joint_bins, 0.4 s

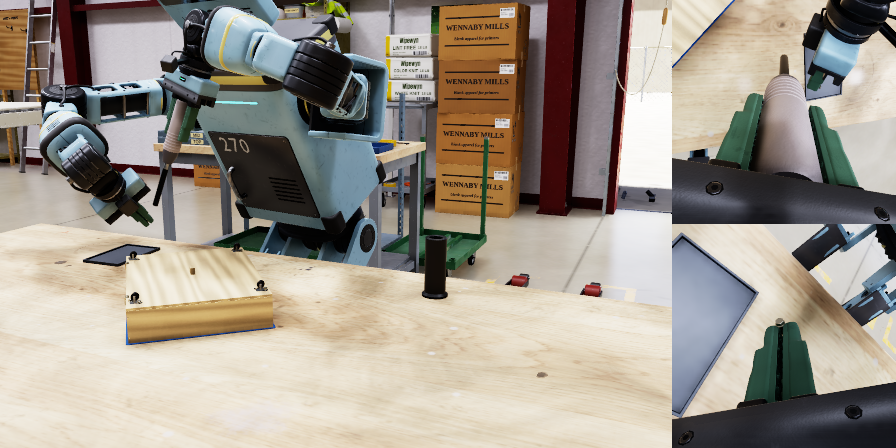R joints 117 14 -107 85 130 -100 0, 368 -74 850, -73 -17 -66, -66 43 62, 2. L joints 128 34 -70 130 98 -88 98, 372 55 1047, 18 -29 -94, -3 -96 29, 33. Torso joints 375. Base. Camera 1254 1145 1168, -77 -60 -22, -61 79 -1

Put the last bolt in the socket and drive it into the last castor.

127 127 126 115 146 132 173 0 128 128 128 128 128 128 128 1 128 128 128 128
